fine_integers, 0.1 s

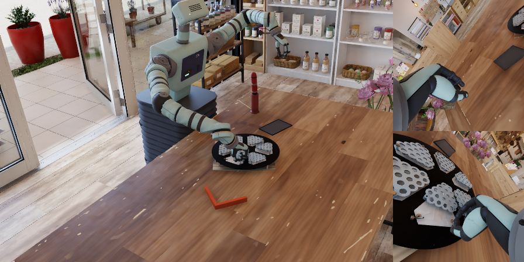R 612 -327 39, -2 -3 -100, 50 86 -3, 0, tips 14 31 90, 16 45 92, 5 38 54. L 469 332 295, 0 0 -100, -98 18 0, 10, tips 13 -27 105, 18 -51 105, 3 -50 105. Base. Camera 1396 -1573 1007, -55 68 -48, 80 60 -7
61201,-32679,3926,-8164,-30259,513,0,1436,3094,9042,1591,4468,9198,548,3767,5406,46883,33241,29528,-20135,24062,39,1036,1290,-2746,10491,1785,-5057,10528,341,-5027,10513,0,0,0

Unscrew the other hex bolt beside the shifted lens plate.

61126,-32753,3806,-5493,-30880,602,27,1492,3547,8823,1662,4017,8987,545,3724,5431,46903,33207,29530,-20141,24071,32,1023,1278,-2764,10487,1812,-5097,10497,342,-5040,10520,2,5,0
